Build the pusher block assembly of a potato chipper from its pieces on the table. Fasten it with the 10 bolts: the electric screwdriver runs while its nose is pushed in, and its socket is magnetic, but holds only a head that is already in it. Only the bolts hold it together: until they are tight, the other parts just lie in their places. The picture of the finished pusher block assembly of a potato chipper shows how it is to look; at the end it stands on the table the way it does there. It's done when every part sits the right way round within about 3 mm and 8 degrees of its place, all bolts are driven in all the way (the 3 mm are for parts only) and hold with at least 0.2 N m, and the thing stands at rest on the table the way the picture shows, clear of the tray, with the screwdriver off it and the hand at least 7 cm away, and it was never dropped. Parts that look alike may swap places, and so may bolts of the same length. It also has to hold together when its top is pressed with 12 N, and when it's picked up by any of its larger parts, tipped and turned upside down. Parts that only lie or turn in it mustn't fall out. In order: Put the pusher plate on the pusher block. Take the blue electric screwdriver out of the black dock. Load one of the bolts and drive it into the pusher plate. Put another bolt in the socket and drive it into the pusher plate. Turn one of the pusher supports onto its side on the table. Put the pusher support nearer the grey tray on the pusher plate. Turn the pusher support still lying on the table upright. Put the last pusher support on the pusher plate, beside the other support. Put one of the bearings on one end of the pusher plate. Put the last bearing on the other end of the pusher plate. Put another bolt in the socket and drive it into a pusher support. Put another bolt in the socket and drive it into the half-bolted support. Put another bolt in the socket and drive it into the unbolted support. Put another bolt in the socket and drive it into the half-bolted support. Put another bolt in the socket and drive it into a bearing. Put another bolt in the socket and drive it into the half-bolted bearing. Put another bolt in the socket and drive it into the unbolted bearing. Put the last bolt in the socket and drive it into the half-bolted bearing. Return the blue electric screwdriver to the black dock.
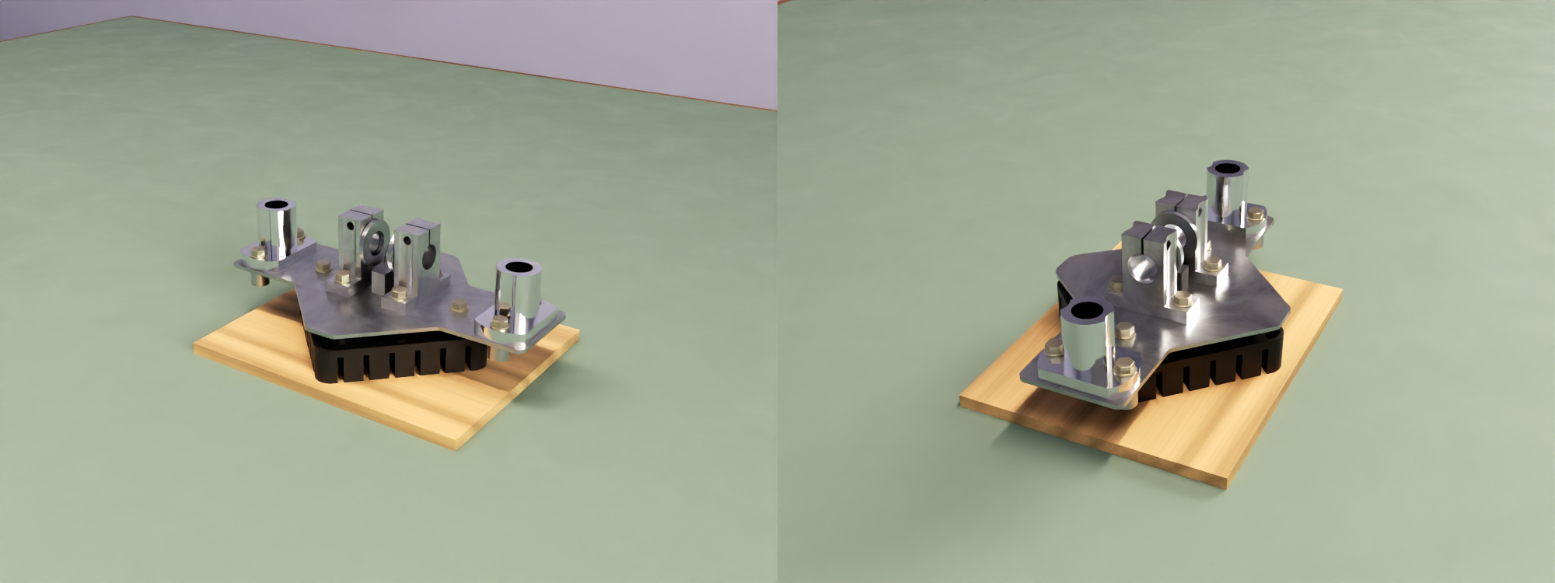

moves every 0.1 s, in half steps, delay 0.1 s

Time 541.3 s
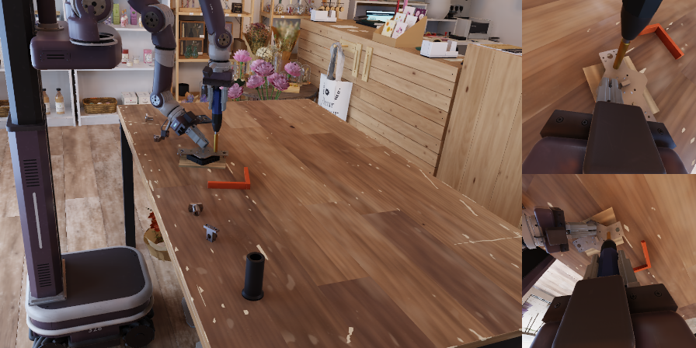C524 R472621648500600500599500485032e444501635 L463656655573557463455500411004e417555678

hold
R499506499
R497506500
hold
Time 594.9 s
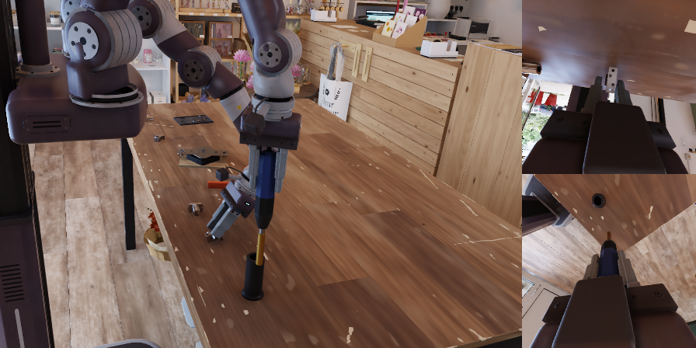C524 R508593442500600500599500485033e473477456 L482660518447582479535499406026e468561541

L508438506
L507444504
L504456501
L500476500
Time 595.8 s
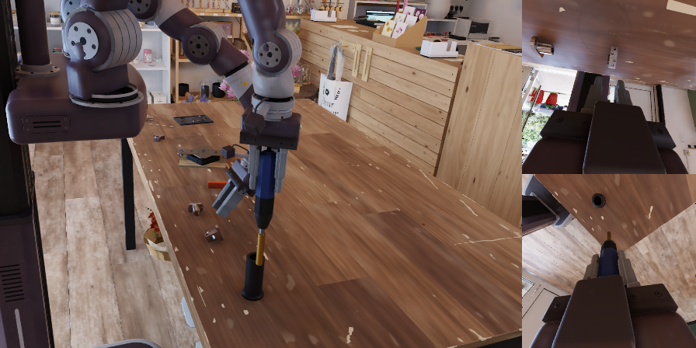C524 R508593442500600500599500485033e473476456 L484648519446582479535500406026e469549542

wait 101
L497498503500498500524
L496498507500490503500
L491496514501482507500
L486494523503466514500
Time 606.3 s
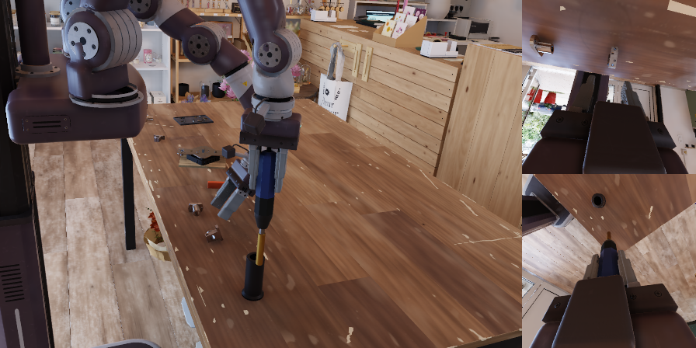C524 R508593442500600500599500485033e473477456 L484648519446581477540500408050e470549543

L482494532501452521500
L477496540503440528500
L476496541503432531500
L476494541504430533500
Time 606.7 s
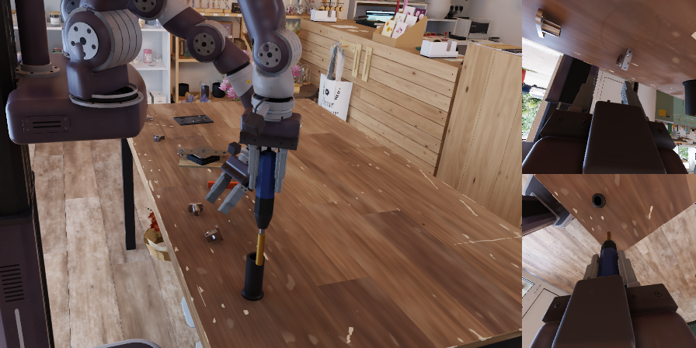C524 R508593442500600500599500485033e473477455 L480647526445572458570512429050e470550556

L477494540503430534500
L479494538501432535500
L480492540500432537500
L482494541500432537500
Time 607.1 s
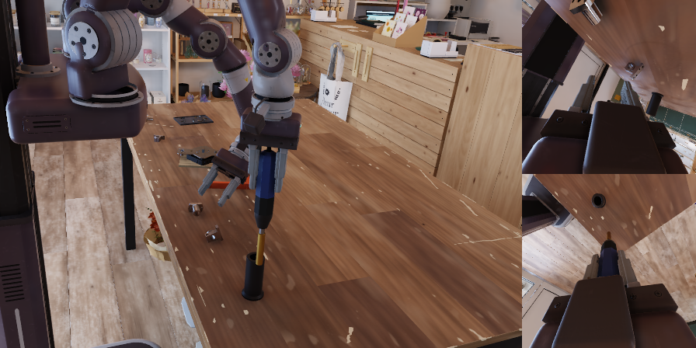C524 R508593442500600500599500485033e473477455 L476646535457560433590534473050e468551571

L483496542499432538500
L480498542496432538500
L482498541493434538500
L483496542493436538500
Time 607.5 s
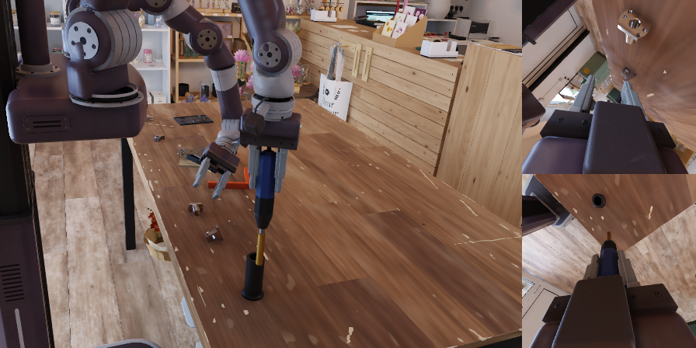C524 R508593442500600500599500485033e473477455 L473646544481549415579559516050e462552587

L487496544491436540500
L487496544489434540500
L486498545486434540500
L486500548484434538500
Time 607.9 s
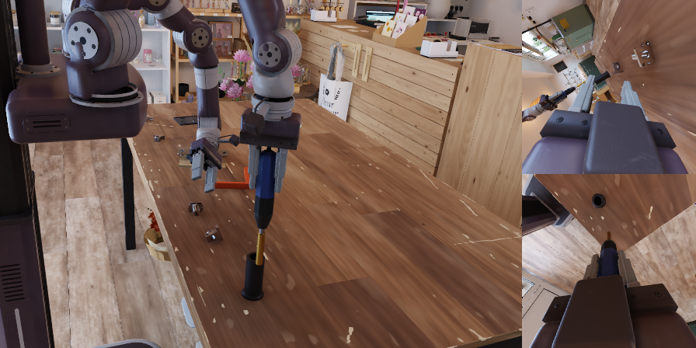C524 R508593442500600500599500485033e473477455 L470645553511541409544580541050e452554601

L486500548482436538500
L486498551482436538500
L484496549480436537500
L484498552477436537500
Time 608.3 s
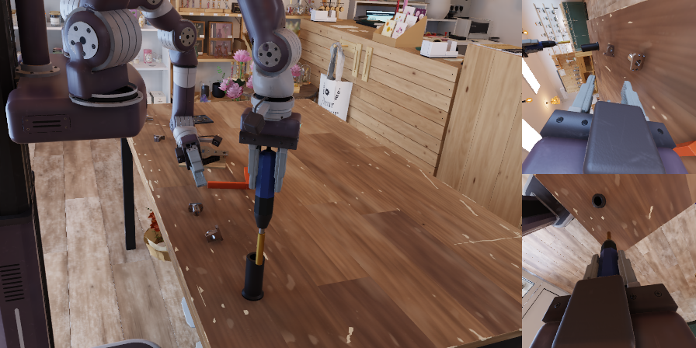C524 R508593443500600500599500485033e473477455 L467645564542536417498592539050e438555612

L486500554474436534500
L484502555472436534500
L483502557472436534500
L483502559472436531500
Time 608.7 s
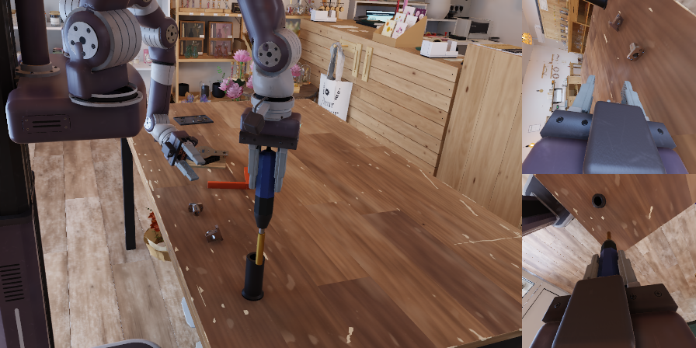C524 R508593443500600500599500485033e473477455 L464645576569536437461592511050e424556619

L481504561470436530500
L479504564467436530500
L477502568466434528500
L473500572467436527500
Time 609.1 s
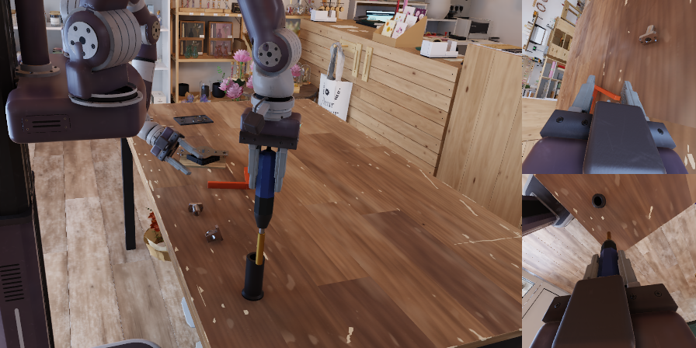C524 R508593443500600500599500485033e473477455 L460646589584542465447578467050e412554623

L470500575467436524500
L467502581467434524500
L463506582469434523500
L457506588469432520500
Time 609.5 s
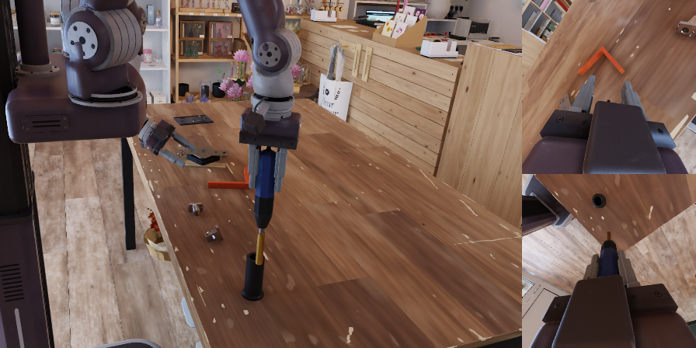C524 R508593443500600500599500485033e473477455 L453647606585553495461556427050e403549625

L453506592470432518500
L450506597472430514500
L447508603475428511500
L446506605477426508500
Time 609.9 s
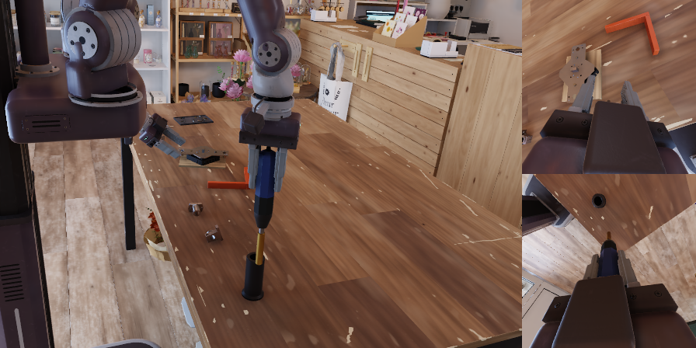C524 R508593443500600500599500485033e473477455 L443649626573564524501534406050e399544626

L446502605482426504500
L446500605486424500500
L446500607489422497500
L449500605493424493500
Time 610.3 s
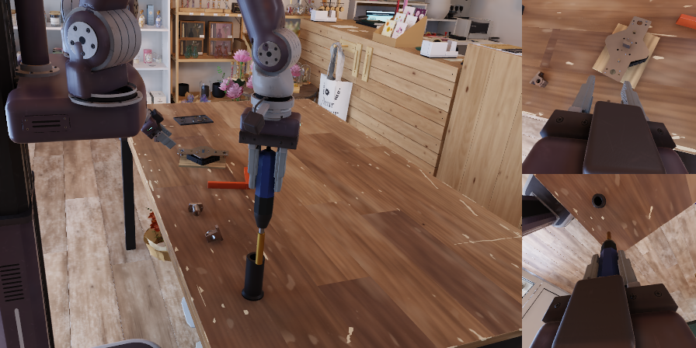C524 R508593443500600500599500485033e473477455 L431650647552570549551521416050e401541628

L447498606499424487500
L447498600503426483500
L449498596507426479500
L455504585510434479500
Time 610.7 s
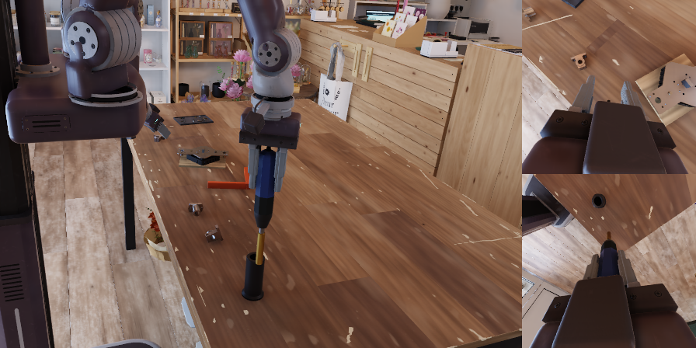C524 R508593443500600500599500485033e473477455 L419650669526567570589511456050e404543629

L466510571511448480500
L479520549509466486500
L490526527504480493500
L497522511503492497500
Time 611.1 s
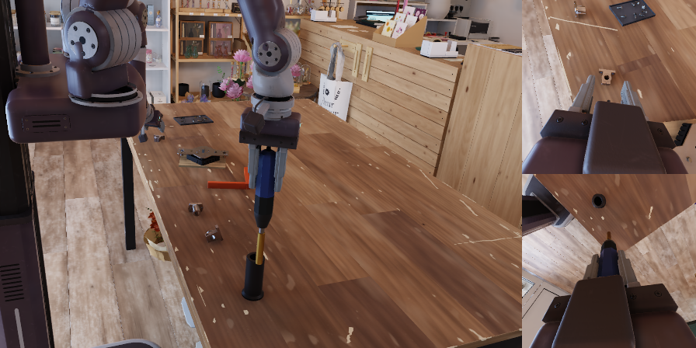C524 R508593443500600500599500485033e473477455 L412654682509560579599501489050e406551629

L501516501
hold
L503500500
hold
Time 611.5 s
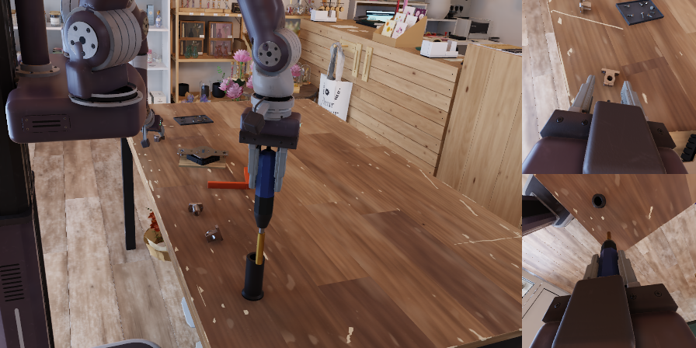C524 R508593443500600500599500485033e473477455 L412657683507560580600500491050e407554628

hold
L499498499
hold
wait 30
L500498500500500500487
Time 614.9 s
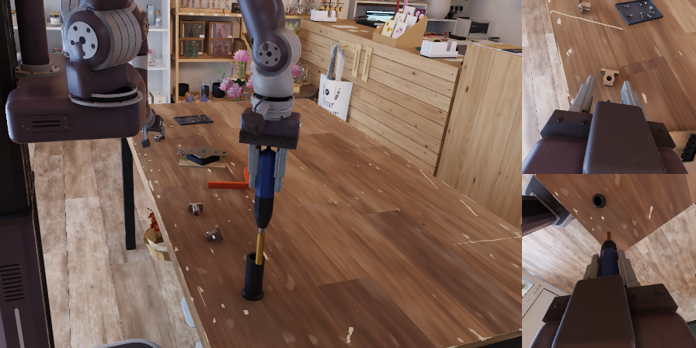C524 R508593443500600500599500485033e473477455 L413657683508559580600500491050e407554628

L500500503
L499504507
L500512511
L501516516
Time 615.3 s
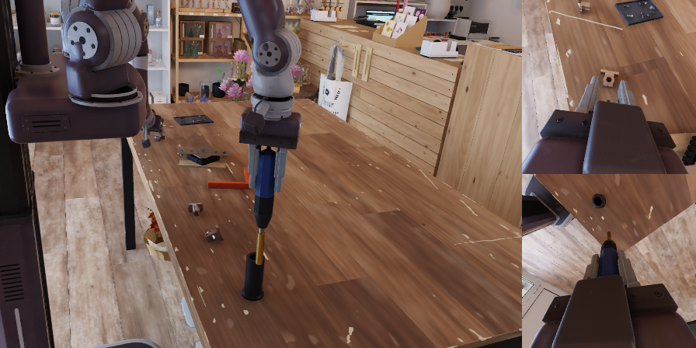C524 R508593443500600500599500485033e473477455 L413658685507559580600500491037e407556628

L503520517
L503520520
L503516517
L501510513
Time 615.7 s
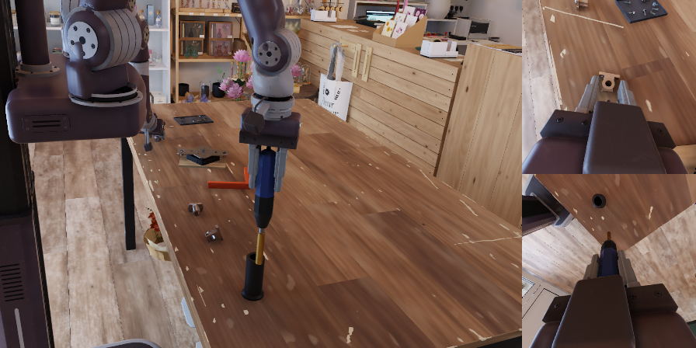C524 R508593443500600500599500485033e473477455 L414663689508559580600500491037e407561628

L500506508
L499504504
hold
hold
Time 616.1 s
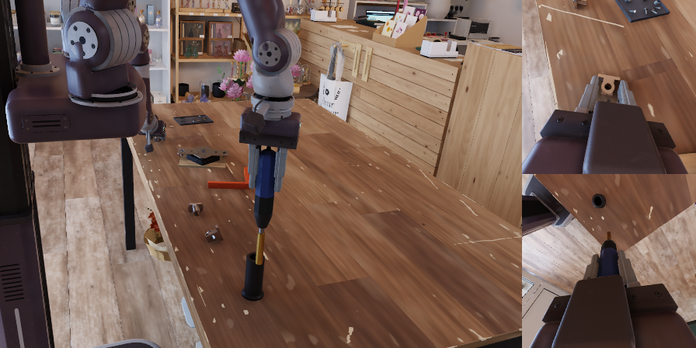C524 R508593443500600500599500485033e473477455 L414664690508560580600500491037e407563628

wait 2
L500498500501502501463
hold
L497498500500500500500
hold
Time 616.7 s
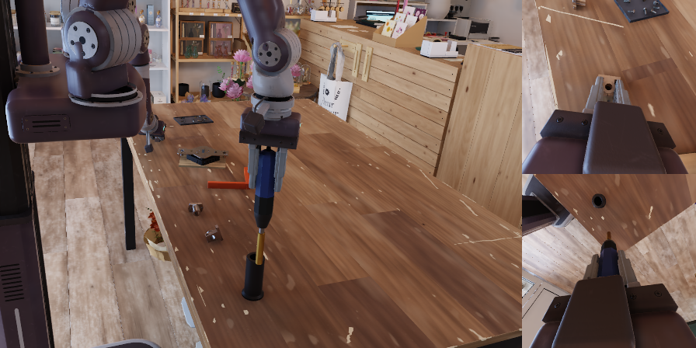C524 R508593443500600500599500485033e473477455 L414664691508559580600501490023e407563628

L499498499
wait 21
L499494499
L499482499
L497468497
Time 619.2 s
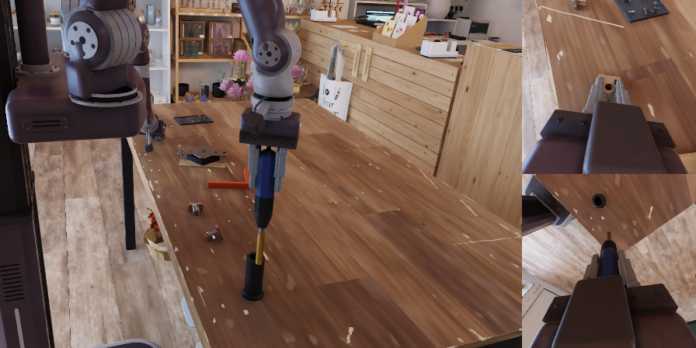C524 R508593443500600500599500485033e473477455 L414663690508559580600501490023e407561628

L500458494499498496500
L504454490496494490500
L518458479484486479500
L533460470476478467500
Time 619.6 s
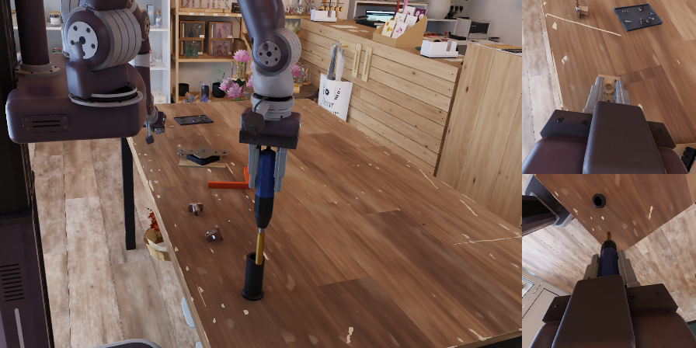C524 R508593443500600500599500485033e473477455 L416654688508563578600492495023e408550629

L545466460469470458500
L552470453465464453500
L555474448460460455500
L554476446460458457500
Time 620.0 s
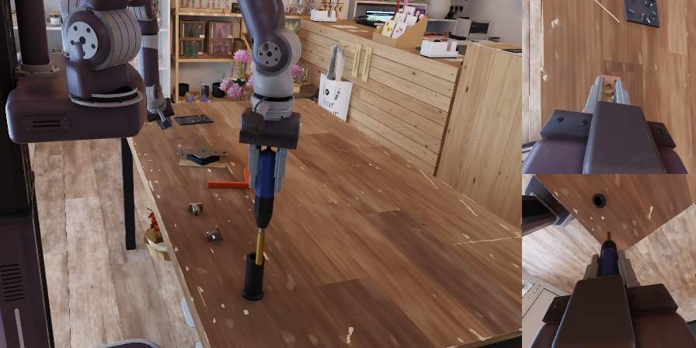C524 R508593443500600500599500485033e473477455 L426648679512577563590464526023e415536629

L551480449462456462500
L547482453463458469500
L535484468472468477500
L523488477475478489500
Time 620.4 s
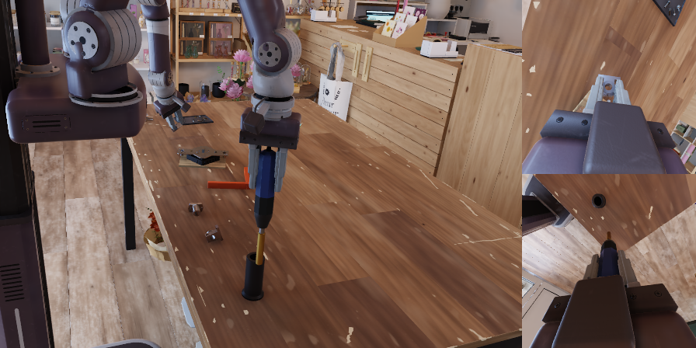C524 R508593443500600500599500485033e473477455 L436644669515587547568456559023e422526626

L509496486466490503500
L501502487453498513500
L494502489448500518500
L494500489452498514500
